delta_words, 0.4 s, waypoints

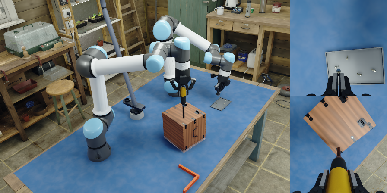R 127 775 1222, 0 100 -1, 100 0 -7, 29. L 425 1067 1638, -20 98 2, 74 14 65, 2. Camera 1183, -5 54 84, 100 10 0

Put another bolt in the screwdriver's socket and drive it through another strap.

R right 34 up 40 away 92 tipaway 0 close 10 L left 52 up 87 near 71 tipaway 6 ccw 14 tipleft 20 close 2
